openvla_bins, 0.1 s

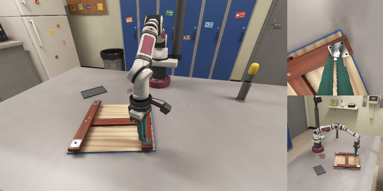R -5 150 496, 2 85 53, -48 47 -74, 5. Camera 434, -2 -85 -52

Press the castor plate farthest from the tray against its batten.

128 128 128 128 128 128 0
